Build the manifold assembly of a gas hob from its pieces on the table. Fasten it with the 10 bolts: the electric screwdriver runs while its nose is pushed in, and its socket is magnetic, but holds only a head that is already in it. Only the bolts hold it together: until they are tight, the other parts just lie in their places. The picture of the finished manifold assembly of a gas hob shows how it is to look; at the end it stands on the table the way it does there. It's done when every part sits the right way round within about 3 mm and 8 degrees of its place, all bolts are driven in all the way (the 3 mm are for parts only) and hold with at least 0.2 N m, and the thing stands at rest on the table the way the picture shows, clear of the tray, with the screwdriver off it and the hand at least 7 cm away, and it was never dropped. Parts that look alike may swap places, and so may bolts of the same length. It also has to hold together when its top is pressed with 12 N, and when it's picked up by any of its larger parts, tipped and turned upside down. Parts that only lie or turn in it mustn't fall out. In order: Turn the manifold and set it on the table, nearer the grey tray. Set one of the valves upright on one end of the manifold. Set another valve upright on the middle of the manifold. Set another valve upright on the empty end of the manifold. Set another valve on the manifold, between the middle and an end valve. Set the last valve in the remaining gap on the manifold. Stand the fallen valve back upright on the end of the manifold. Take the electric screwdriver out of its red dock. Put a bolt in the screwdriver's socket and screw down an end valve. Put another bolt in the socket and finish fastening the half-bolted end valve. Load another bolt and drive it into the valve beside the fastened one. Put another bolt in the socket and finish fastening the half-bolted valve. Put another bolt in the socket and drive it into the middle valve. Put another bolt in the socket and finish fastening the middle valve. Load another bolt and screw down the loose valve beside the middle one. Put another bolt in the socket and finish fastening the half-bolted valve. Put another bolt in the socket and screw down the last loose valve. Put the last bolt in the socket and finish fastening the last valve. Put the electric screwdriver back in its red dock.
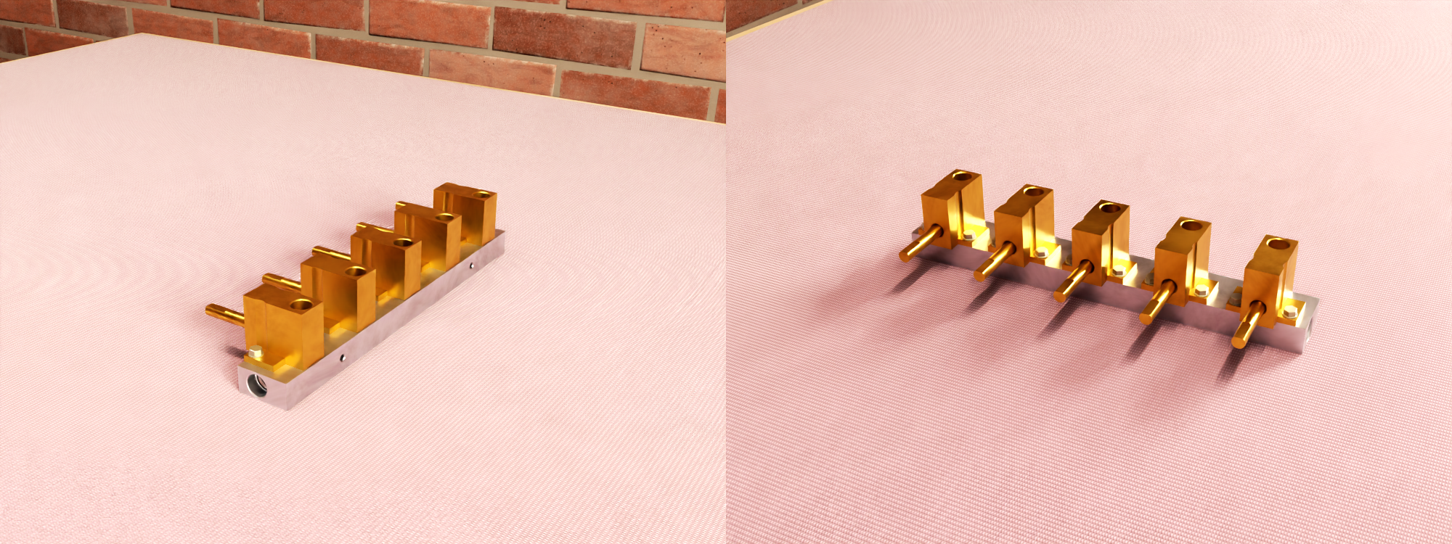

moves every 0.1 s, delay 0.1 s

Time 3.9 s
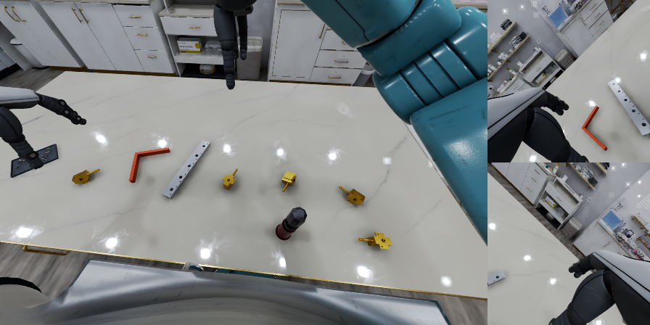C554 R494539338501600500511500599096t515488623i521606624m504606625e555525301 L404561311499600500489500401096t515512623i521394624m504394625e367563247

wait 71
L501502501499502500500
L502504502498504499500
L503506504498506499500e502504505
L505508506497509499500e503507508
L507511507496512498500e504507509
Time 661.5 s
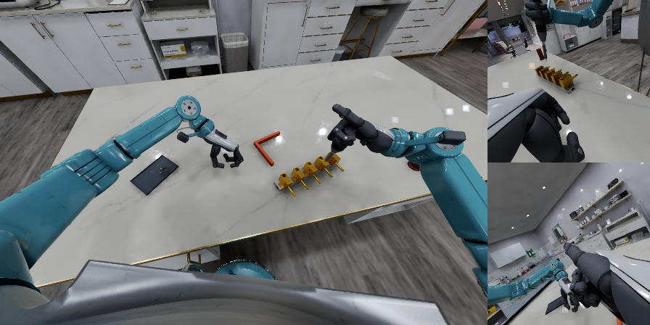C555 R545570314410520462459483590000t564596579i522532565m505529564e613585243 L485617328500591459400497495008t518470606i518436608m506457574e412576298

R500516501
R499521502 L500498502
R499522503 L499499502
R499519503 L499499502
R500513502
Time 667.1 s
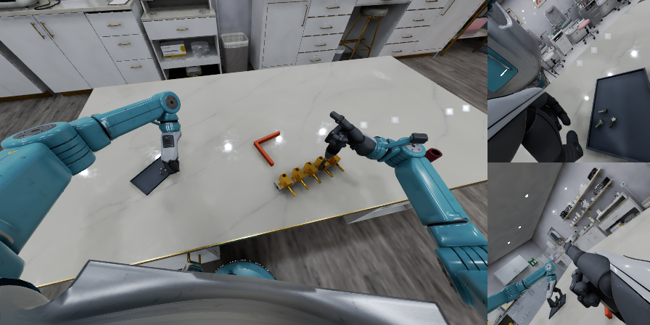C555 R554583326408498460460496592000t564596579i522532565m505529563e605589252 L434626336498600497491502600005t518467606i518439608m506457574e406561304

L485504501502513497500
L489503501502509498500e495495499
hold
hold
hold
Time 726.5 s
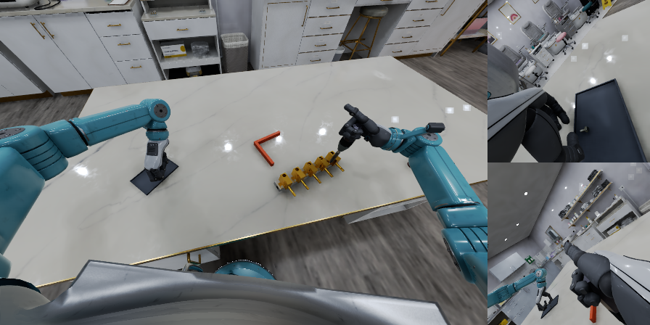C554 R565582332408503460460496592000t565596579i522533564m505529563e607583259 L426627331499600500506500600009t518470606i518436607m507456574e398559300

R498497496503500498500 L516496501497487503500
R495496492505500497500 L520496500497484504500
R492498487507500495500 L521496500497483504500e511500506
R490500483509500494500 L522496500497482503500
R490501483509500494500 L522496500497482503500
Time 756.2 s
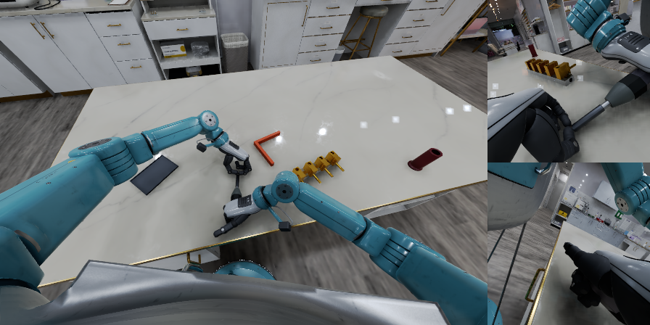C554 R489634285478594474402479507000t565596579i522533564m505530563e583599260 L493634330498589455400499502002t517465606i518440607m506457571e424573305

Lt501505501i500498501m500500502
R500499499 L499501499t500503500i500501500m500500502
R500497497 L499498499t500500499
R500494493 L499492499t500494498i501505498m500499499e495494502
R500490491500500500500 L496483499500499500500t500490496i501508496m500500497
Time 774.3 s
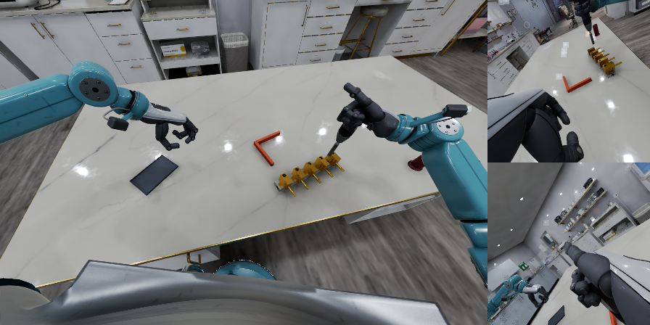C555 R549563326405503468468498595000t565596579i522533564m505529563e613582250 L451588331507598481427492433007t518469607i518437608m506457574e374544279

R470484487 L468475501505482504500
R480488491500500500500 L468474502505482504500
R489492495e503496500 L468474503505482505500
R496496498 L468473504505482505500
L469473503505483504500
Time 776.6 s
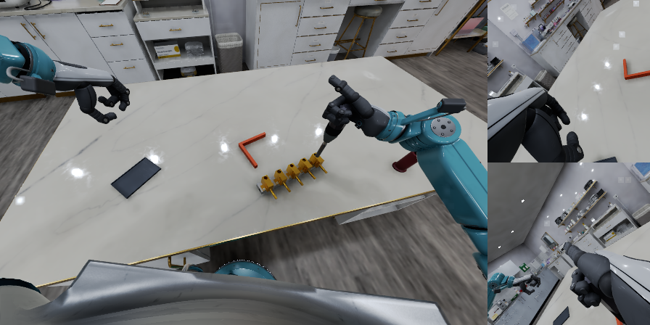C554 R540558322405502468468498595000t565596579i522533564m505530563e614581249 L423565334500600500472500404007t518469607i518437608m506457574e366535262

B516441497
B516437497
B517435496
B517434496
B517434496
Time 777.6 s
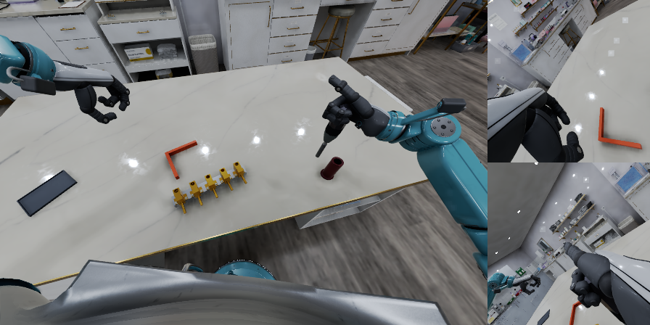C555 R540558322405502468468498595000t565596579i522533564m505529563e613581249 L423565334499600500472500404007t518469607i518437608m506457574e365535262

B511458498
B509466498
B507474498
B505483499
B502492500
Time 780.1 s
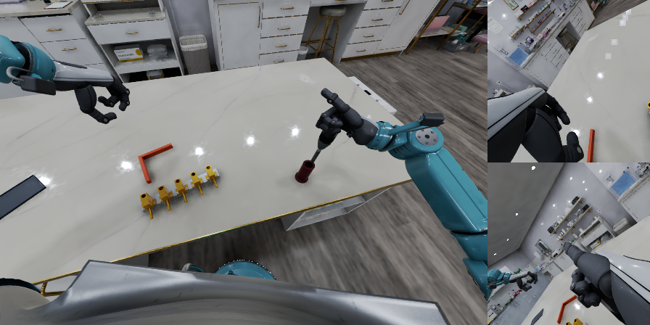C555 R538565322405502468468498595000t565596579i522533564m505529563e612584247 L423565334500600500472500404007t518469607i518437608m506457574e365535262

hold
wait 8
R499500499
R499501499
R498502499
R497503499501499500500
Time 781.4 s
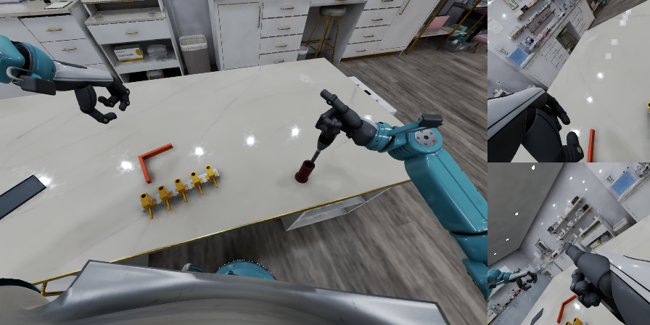C555 R538566322405502468468498595000t565596579i522533564m505529563e611585247 L423565334500600500472500404007t518469607i518437608m506457574e365535262

R497504498
R498504498
R499504499
R500504499
R501505500
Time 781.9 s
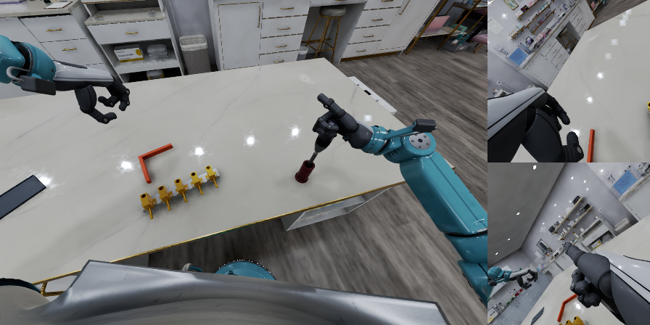C554 R537568321406502467467497594000t565596579i522533564m505530563e610586247 L423565334500600500472500404007t518469607i518437608m506457574e365535262

R501505500
R500505500
R500504500
R500503500
hold
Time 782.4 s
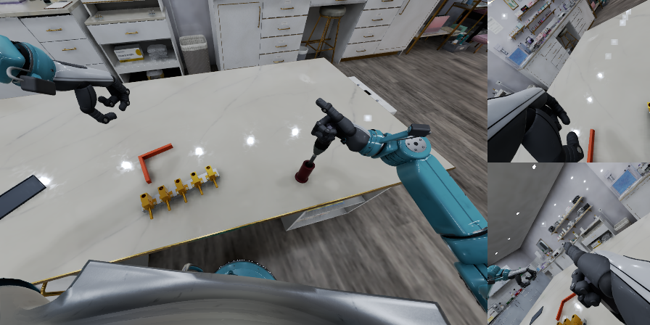C555 R537571321406502467467497594000t565596579i522533564m505530563e610587246 L423565334500600500472500404007t518469607i518437608m506457574e365535262

hold
R500500500
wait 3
R499500500
R499503500
R500507500
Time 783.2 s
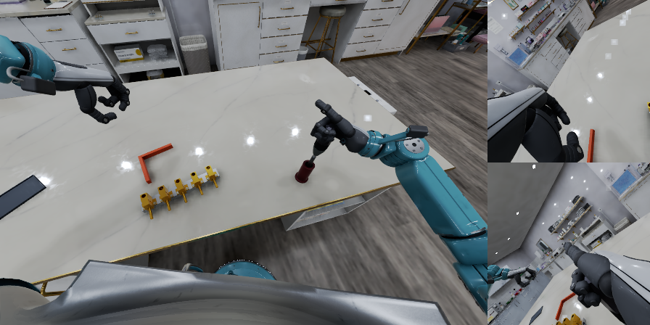C555 R537572321406502467467497594000t565596579i522533564m505530563e609588246 L423565334500600500472500404007t518469607i518437608m506457574e365535262

R500513500
R500517500
R499520499
R499519499
R500517500500501499500
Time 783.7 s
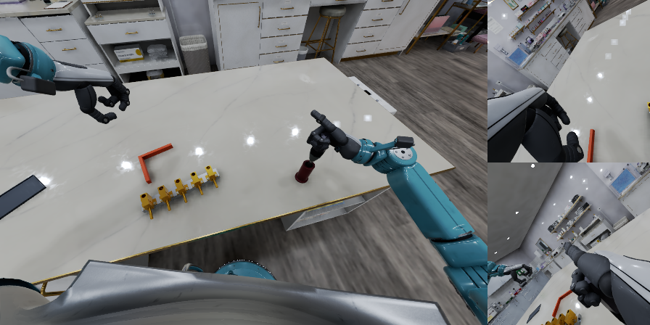C555 R537581321406501467467497594000t565596579i522533564m505530563e606591244 L423565334500600500472500404007t518469607i518437608m506457574e365535262

R500514500
R500510500
R500508499
R500507499
R500507500
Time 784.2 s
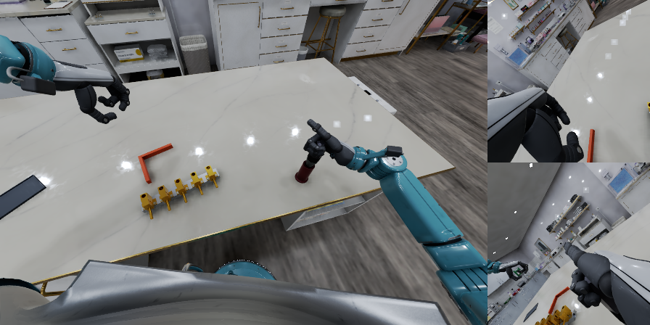C555 R537586321405501468468497595000t565596579i522533564m505530563e604593243 L423565334500600500472500404007t518469607i518437608m506457574e365535262

R500506500
R500505500
R500504500
hold
R499501500500500500500
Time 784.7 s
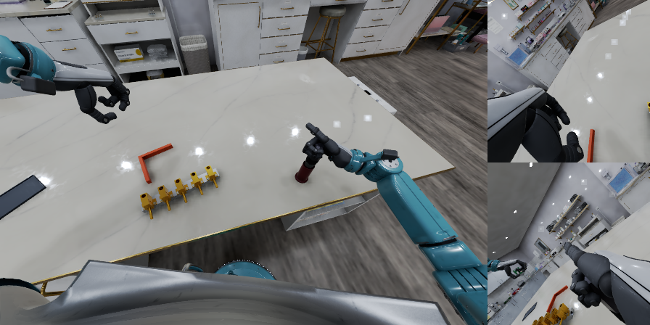C555 R537589321405502468468497595000t565596579i522533564m505530563e604593243 L423565334500600500472500404007t518469607i518437608m506457574e365535262

hold
hold
hold
Re481515497
R500501499i500501495m500503494
Ri500507514m500508515
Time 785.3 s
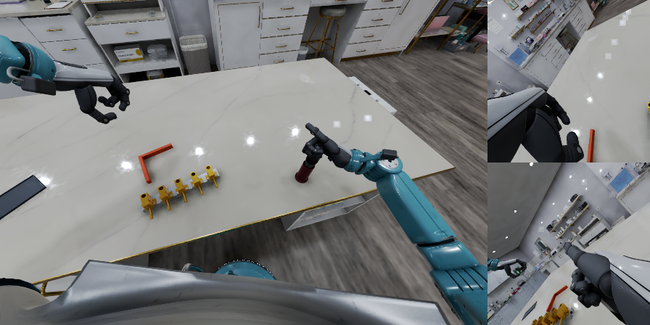C554 R537589321405502468468496595000t565596579i522533564m505530562e598597243 L423565334500600500472500404007t518469607i518437608m506457574e365535262

Ri500525534m500526538
Ri501544538m500552545
Ri501538523m500552531
Ri501523509m500532512
R500500500500500501500i501510502m500510502
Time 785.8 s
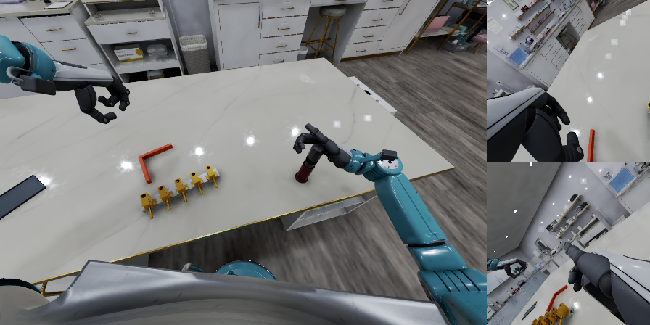C554 R537589321405502468468497595000t565596579i523574603m505581611e599597243 L423565334500600500472500404007t518469607i518437608m506457574e365535262

hold
hold
hold
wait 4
R501500501
R502499502
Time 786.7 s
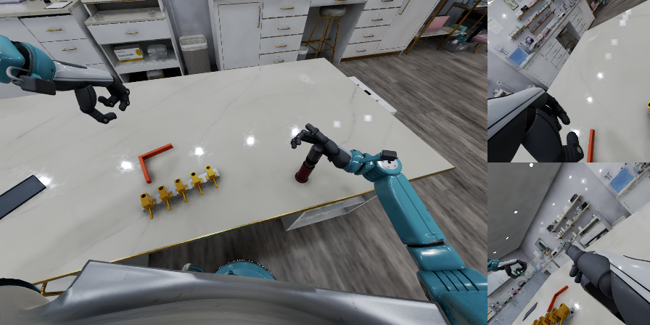C554 R537589321405501468468497595000t565596579i523580604m505584611e598597243 L423565334500600500472500404007t518469607i518437608m506457574e365535262

R503498503
R505498505
R509498507
R513497510
R517497513
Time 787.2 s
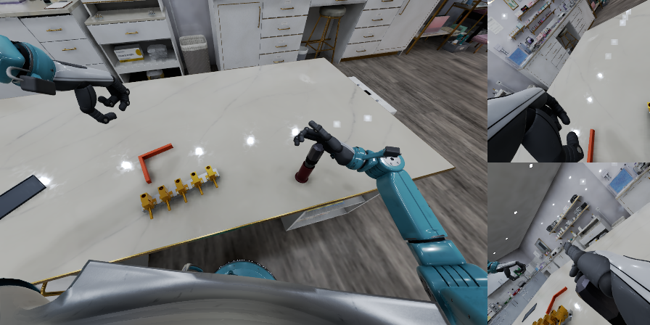C554 R541588324405501468468496595000t565596579i523580604m505584611e599596246 L423565334500600500472500404007t518469607i518437608m506457574e365535262

R521498515
R522499516
R521498515
R517498512
R512499508500501499500
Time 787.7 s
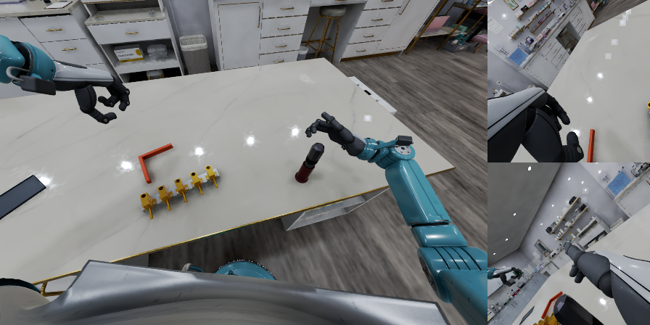C554 R551587332405501468468496595000t565596579i523580604m505584611e600592253 L423565334500600500472500404007t518469607i518437608m506457574e365535262

R506500505
hold
R501500501
hold
R500500500
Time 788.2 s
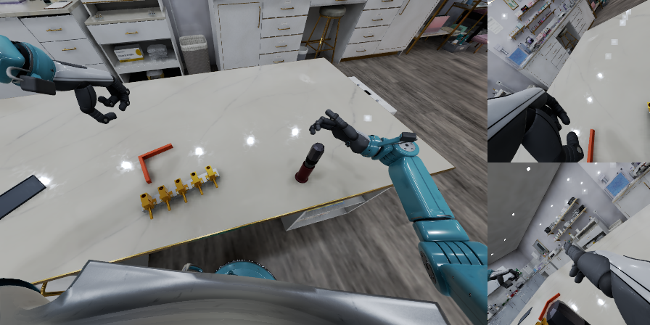C554 R553587333405502468468497595000t565596579i523580604m505584611e600592254 L423565334500600500472500404007t518469607i518437608m506457574e365535262

hold
hold
hold
hold
hold
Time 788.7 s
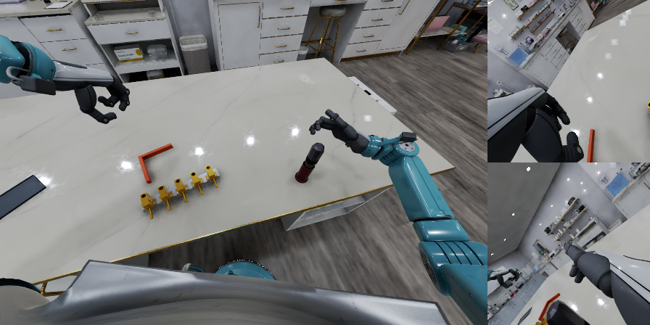C554 R553587333405502468468497595000t565596579i523580604m505584611e600592254 L423565334500600500472500404007t518469607i518437608m506457574e365535262

hold
hold
hold
hold
hold
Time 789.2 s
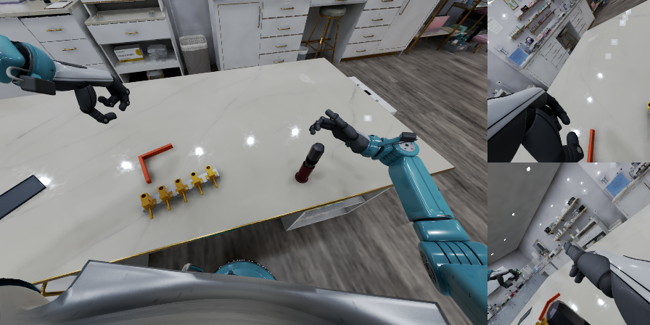C554 R553587333405502468468497595000t565596579i523580604m505584611e600592254 L423565334500600500472500404007t518469607i518437608m506457574e365535262

done
